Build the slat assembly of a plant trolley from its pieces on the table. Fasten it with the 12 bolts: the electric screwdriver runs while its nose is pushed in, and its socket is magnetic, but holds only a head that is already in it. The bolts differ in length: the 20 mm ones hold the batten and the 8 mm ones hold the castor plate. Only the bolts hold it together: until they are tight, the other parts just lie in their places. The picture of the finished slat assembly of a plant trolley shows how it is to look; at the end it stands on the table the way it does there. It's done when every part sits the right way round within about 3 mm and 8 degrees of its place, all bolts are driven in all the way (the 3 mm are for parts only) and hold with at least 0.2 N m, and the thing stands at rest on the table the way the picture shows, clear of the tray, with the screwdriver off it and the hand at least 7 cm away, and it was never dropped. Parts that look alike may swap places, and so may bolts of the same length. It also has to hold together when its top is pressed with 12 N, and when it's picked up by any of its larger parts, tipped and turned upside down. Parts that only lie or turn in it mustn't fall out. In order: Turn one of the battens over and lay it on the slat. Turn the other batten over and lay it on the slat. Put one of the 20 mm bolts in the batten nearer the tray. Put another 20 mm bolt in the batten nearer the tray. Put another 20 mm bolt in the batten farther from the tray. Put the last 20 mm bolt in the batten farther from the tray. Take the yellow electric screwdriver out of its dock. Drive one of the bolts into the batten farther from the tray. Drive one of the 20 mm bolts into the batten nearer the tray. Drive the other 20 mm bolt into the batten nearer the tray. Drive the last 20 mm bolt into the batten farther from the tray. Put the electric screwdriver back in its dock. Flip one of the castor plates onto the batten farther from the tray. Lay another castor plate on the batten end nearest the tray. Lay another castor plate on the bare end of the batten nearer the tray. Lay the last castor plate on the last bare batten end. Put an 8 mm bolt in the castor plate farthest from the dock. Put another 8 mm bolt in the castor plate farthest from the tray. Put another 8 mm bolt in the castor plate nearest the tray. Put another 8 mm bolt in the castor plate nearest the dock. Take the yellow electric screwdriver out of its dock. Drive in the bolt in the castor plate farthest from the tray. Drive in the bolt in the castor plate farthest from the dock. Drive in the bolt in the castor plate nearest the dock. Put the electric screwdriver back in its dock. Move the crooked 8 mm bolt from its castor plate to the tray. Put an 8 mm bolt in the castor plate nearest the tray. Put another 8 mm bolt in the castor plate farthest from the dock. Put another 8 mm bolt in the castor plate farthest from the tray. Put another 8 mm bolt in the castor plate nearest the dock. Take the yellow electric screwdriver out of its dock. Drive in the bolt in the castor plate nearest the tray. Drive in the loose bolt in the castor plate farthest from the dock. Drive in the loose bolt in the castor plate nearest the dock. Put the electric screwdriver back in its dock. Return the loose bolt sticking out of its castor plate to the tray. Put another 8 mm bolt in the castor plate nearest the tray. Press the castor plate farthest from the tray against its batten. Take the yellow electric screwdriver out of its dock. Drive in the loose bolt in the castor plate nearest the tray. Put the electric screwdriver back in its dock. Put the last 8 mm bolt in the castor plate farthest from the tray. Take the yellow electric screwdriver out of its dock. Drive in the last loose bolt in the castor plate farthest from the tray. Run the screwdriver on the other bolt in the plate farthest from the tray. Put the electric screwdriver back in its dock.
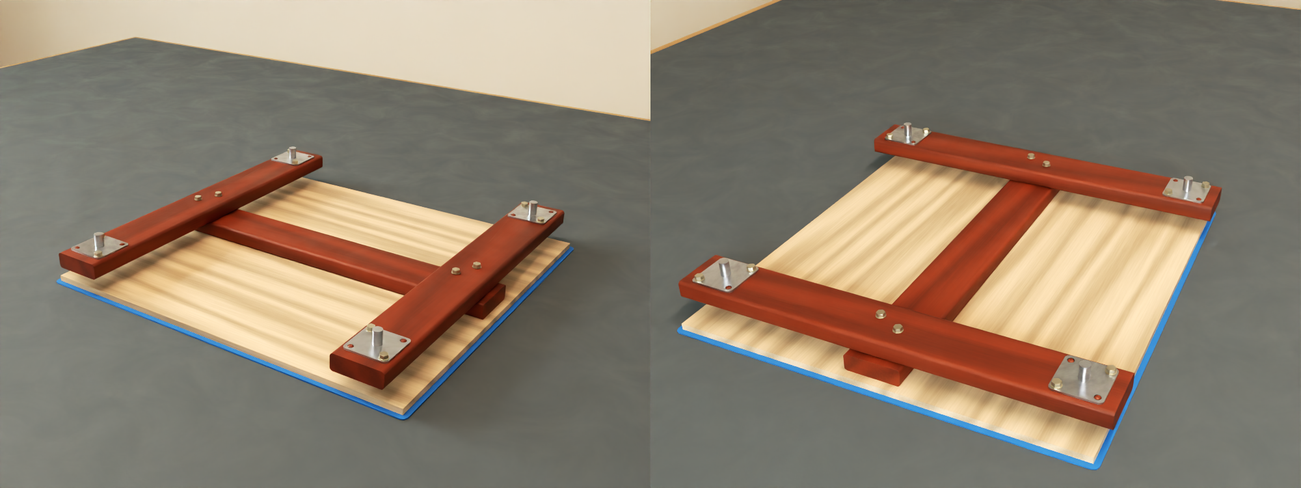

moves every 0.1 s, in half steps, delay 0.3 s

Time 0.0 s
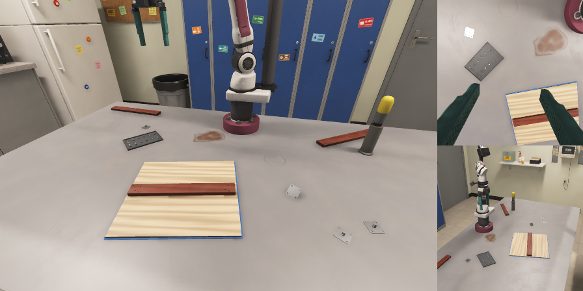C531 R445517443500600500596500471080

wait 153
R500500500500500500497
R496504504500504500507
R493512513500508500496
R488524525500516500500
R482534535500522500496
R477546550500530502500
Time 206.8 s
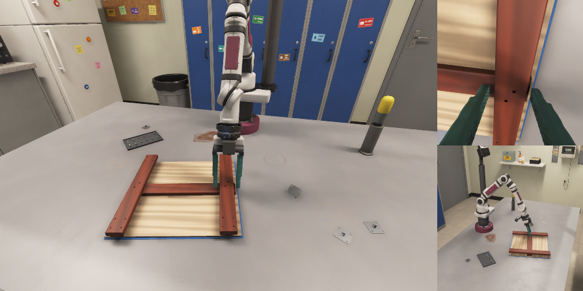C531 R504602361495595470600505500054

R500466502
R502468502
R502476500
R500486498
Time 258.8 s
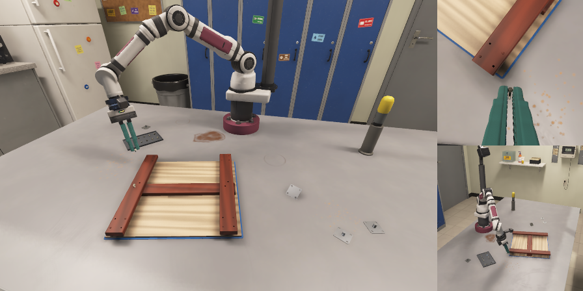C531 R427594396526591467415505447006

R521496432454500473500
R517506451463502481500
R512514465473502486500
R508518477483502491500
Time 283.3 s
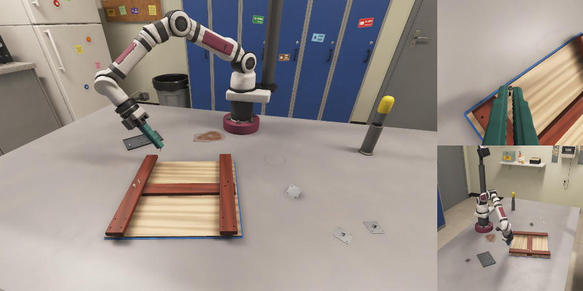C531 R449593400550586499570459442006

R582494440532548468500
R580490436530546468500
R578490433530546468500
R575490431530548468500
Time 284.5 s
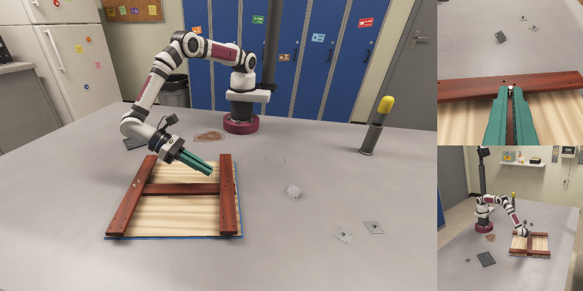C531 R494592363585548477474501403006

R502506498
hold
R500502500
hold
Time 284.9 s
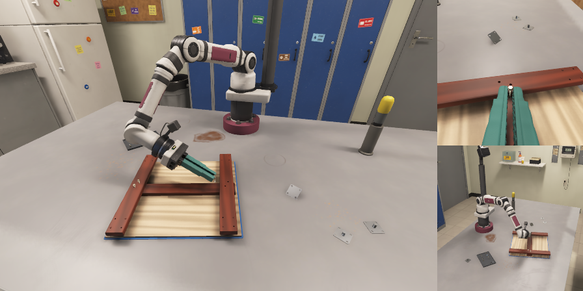C531 R495595362585547475471501404006

R500500500
hold
hold
hold
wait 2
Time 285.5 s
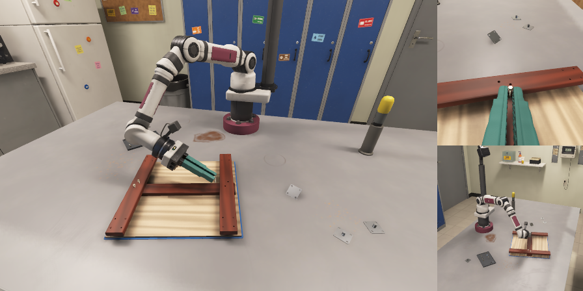C531 R495595362585547475471501404006

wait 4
R502500500
R506500498
R512500497
R520500495
R524502492
R524504492
R520504493
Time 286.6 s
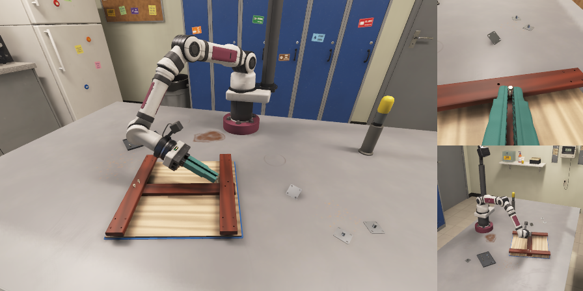C531 R498595361585547475471501404006

R512502495
R506504500
R502504502
R500504500
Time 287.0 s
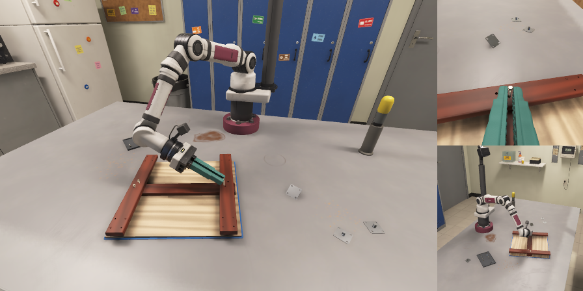C531 R502596359585547475471501404006

R500504500
R500504500
R500504500
hold
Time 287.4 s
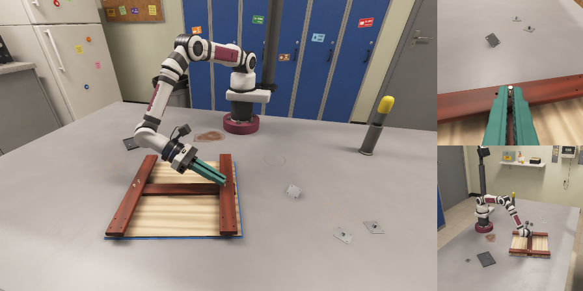C531 R502597359585547475471501404006

R500502500
hold
hold
hold
hold
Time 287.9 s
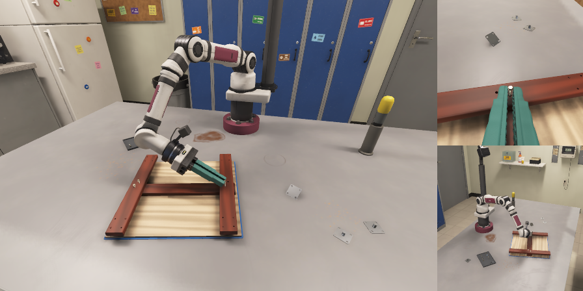C531 R502597359585547475471501404006

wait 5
R500502498
R500504498
R500504500
R500502502500500500514
R500500502500500500506
hold
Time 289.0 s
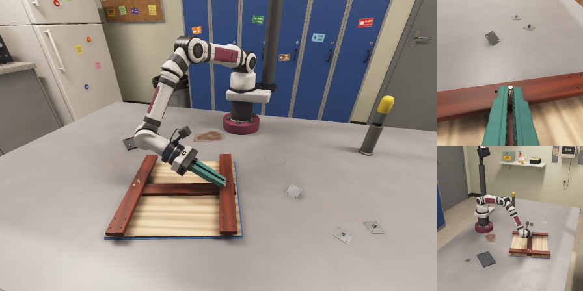C531 R502598359585547475471501404006

R500500500
hold
hold
R500498500
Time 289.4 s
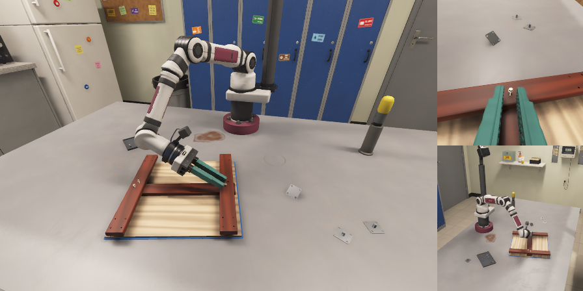C531 R502598359585547475471501404012

R500494500
R494488500
R484484503500500500505
R478484505
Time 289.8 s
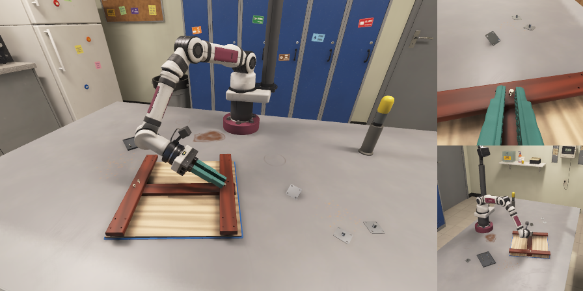C531 R502598359585547475471501404012

R478488505
R484492503500500500497
R490498503
hold
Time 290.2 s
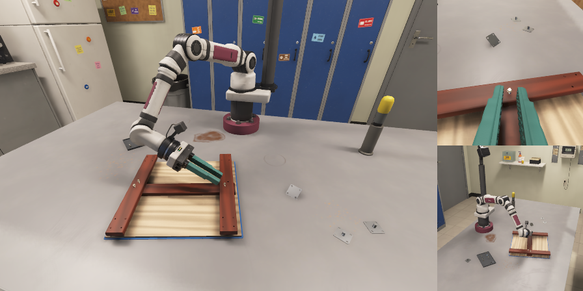C531 R498594360585547475471501404017

hold
hold
hold
hold
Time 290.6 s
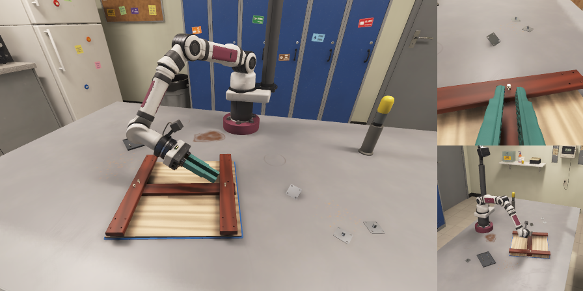C531 R497594361585547475471501404014

hold
hold
hold
hold
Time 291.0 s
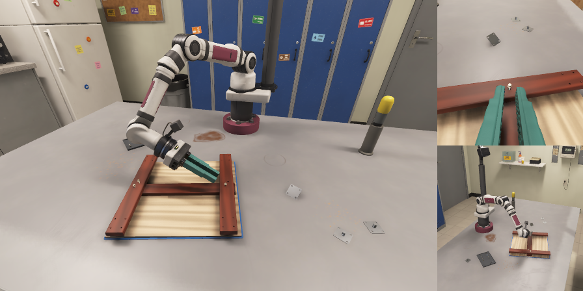C531 R497594361585547475471501404014

hold
hold
hold
hold
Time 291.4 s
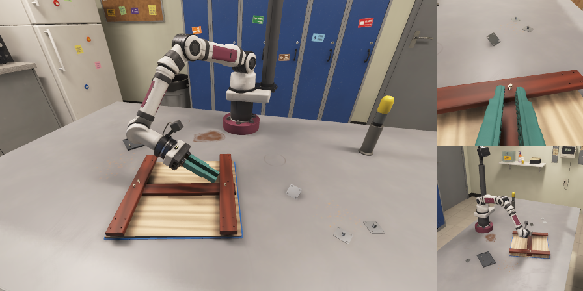C531 R497594361585547475471501404014

hold
hold
hold
hold
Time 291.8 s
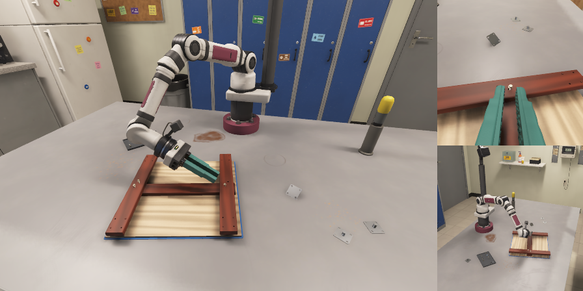C531 R497594361585547475471501404014

hold
hold
hold
hold
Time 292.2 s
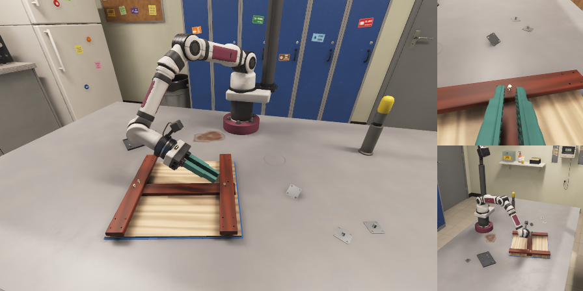C531 R497594361585547475471501404014

hold
hold
hold
hold
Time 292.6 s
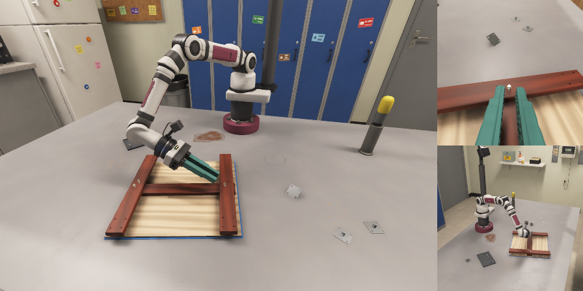C531 R497594361585547475471501404014

hold
hold
hold
hold
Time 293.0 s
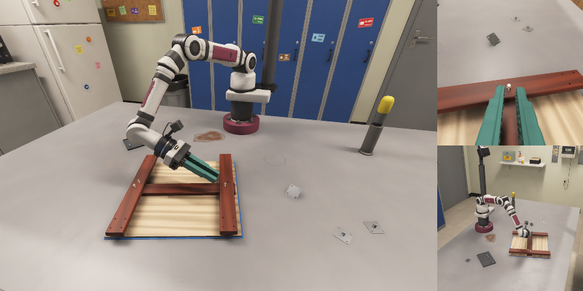C531 R497594361585547475471501404014

hold
hold
hold
hold
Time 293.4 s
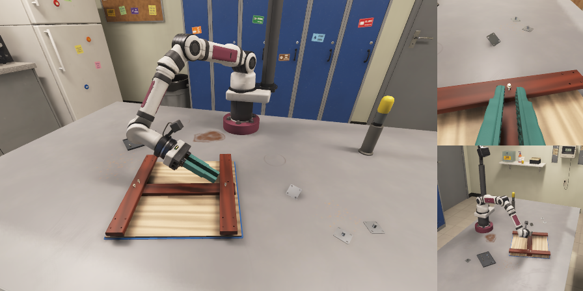C531 R497594361585547475471501404014

hold
hold
hold
R500498500
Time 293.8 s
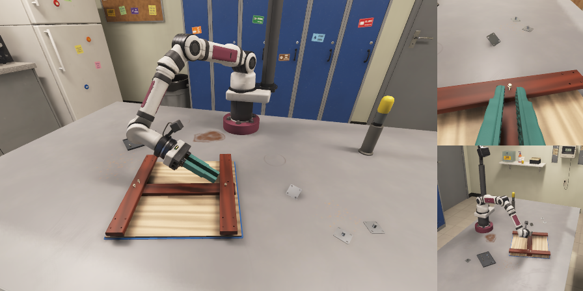C531 R497594361585547475471501404014

R500494500
R494490502502500502500
R483486511505504508500
R469486520509506513500
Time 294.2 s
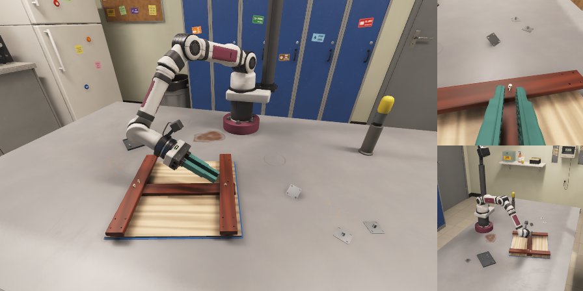C531 R497594361585547475471501404014

R454488531513508521500
R441492540516512527500
R427498553520514533500
R416504562523516537504
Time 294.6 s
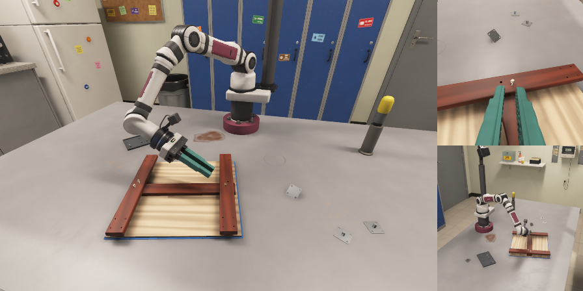C531 R491591365579556475467504406014

R408506562523518539500
R404508563525518540500
R402510565527518540497
R402510567527518542500
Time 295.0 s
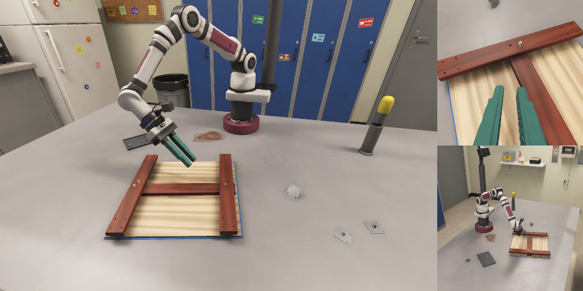C531 R474591377559577476453508412018

R404510569525518542500
R405510571525520542500
R405512573527520540500
R405512573527518540500
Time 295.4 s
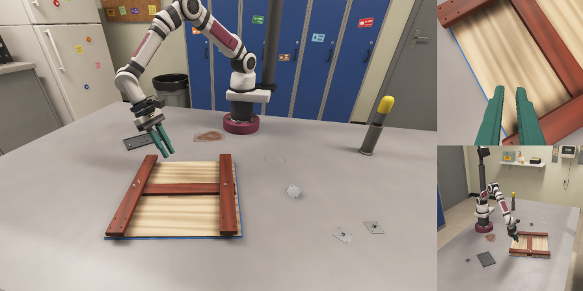C531 R453593392531594485439507421015

R405512571525518542500
R404512569525518542500
R408512566525518540500
R414512562523518539500
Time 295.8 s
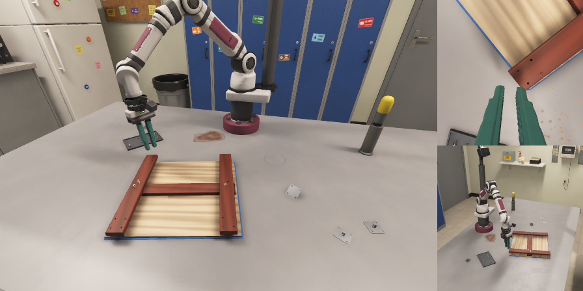C531 R433595407502600500428502431015

R427514553518514535500
R443516542516510529500
R460518529511508521500
R473516518507506516500
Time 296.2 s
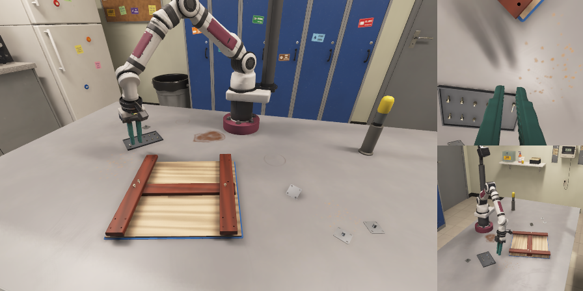C531 R416598420478596517420492440015

R487514511
R496510504
R500506502
hold
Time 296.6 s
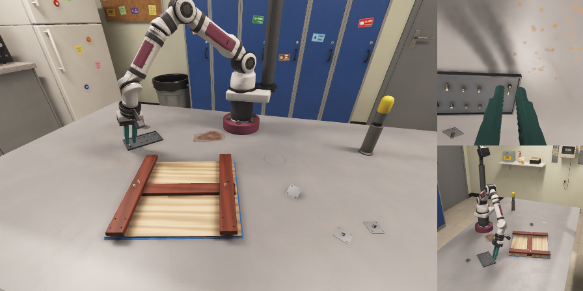C531 R410601425469592523419487443015

R500502500
hold
hold
hold
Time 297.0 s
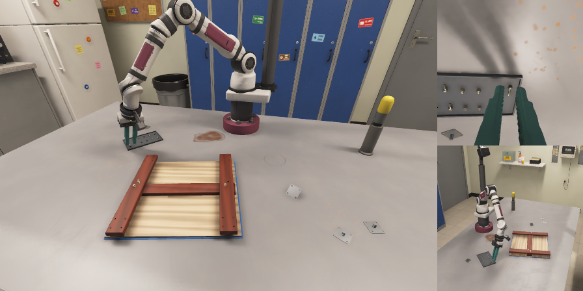C531 R410602425468592523419486443015

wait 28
R500500500500500500495
R498500502
R494502504500500502500
R493506509500502502500
R491510511498502502500
R491510511
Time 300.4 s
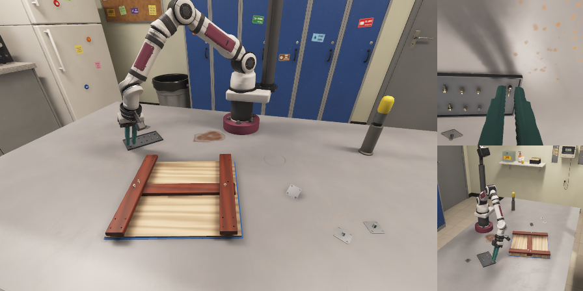C531 R409602425468592523419486443010

R493510509
R496510504
R498510502
R500508500
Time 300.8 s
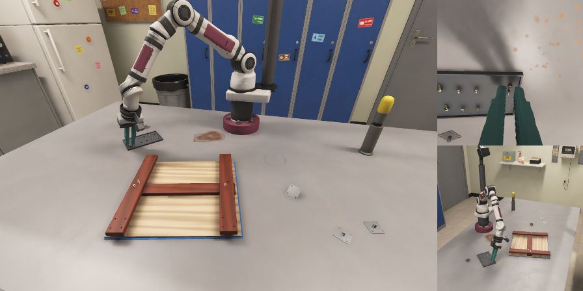C531 R408604427467592523419485444010

hold
R500502498
R500502500500500500490
hold
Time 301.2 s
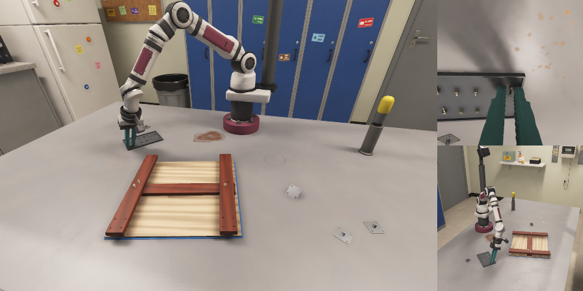C531 R407606428467592523419485444010

hold
hold
hold
hold
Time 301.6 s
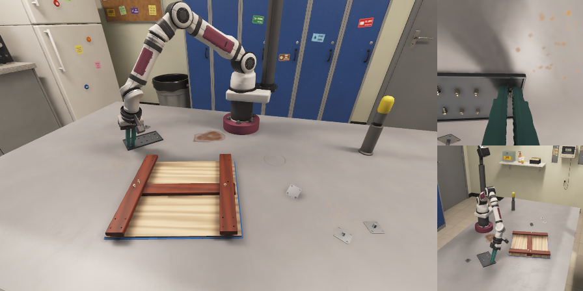C531 R407606428467592523419485444006

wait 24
R500498498
R500492500
R504484498
R512478493498500496500
R523474486493498490500
R537472477489496483500
R556474466484494477500
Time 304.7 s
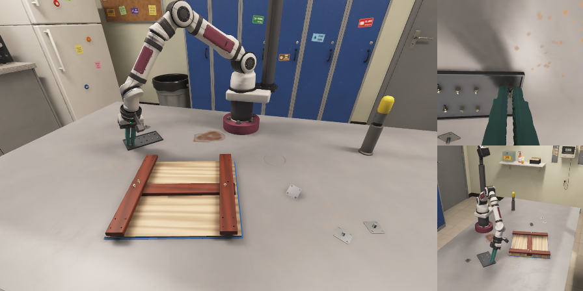C531 R408604427467592523419485444006

R577480455480490469500
R592484446475488464500
R600488439473488462500
R602488433471486460500
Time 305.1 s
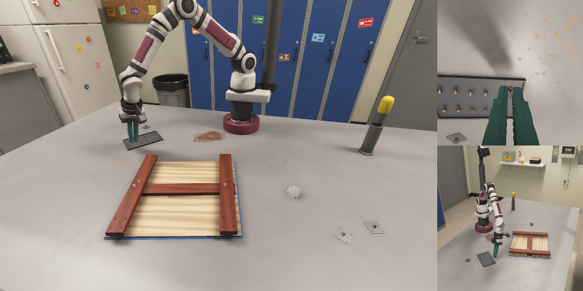C531 R415599423476596515419488442006

R601486429469486458500
R601484427467486458500
R601484425467486458500
R601484427467486458500
